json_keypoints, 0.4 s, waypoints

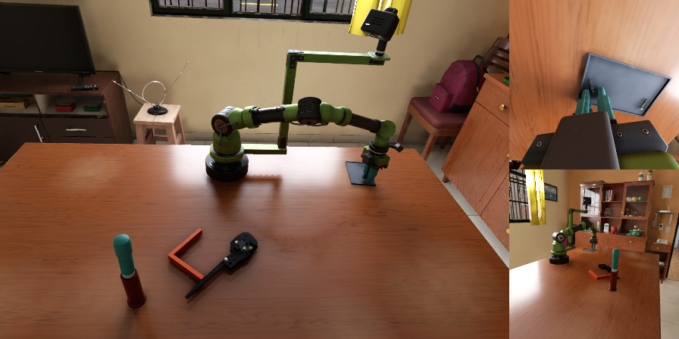R 71 553 20, 0 0 -100, -93 -36 0, 15. Camera 1037 26 797, -79 7 -61, 4 100 5
{"arm": {"points": [70.8, 553.9, 139.8, 87.7, 559.7, 19.9, 54.7, 547.2, 19.8]}}

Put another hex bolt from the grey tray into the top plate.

{"arm": {"points": [71.8, 553.2, 136.7, 88.2, 559.6, 16.7, 55.2, 547.2, 16.7]}}
